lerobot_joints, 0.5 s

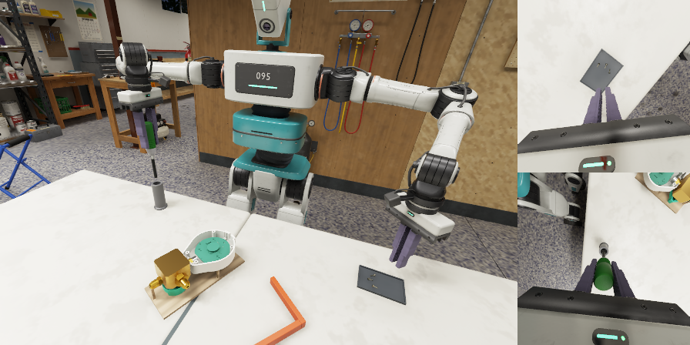R joints 90 72 -77 124 -83 101 -38, 359 -308 254, -1 0 -100, 100 2 0, 34. L joints 70 83 -89 101 -96 72 -31, 379 475 76, 0 0 -100, -76 -65 0, 9. Torso joints 386. Base. Camera 933 280 540, -84 -30 -45, -36 93 4
{"right_j1.pos": 89.9, "right_j2.pos": 71.8, "right_j3.pos": -77.0, "right_j4.pos": 124.0, "right_j5.pos": -82.7, "right_j6.pos": 100.8, "right_j7.pos": -38.1, "right_grip.pos": 26, "left_j1.pos": 69.5, "left_j2.pos": 83.0, "left_j3.pos": -88.9, "left_j4.pos": 100.6, "left_j5.pos": -96.4, "left_j6.pos": 71.6, "left_j7.pos": -30.6, "left_grip.pos": 7, "t1.pos": 386.2, "forward.pos": 0.0, "left.pos": 0.0, "turn_left.pos": 0.0}

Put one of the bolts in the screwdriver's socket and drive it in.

{"right_j1.pos": 90.0, "right_j2.pos": 71.8, "right_j3.pos": -77.0, "right_j4.pos": 124.0, "right_j5.pos": -82.6, "right_j6.pos": 100.9, "right_j7.pos": -37.9, "right_grip.pos": 0, "left_j1.pos": 68.1, "left_j2.pos": 81.3, "left_j3.pos": -88.5, "left_j4.pos": 100.8, "left_j5.pos": -98.5, "left_j6.pos": 67.7, "left_j7.pos": -48.4, "left_grip.pos": 8, "t1.pos": 386.3, "forward.pos": 0.0, "left.pos": 0.0, "turn_left.pos": 0.0}
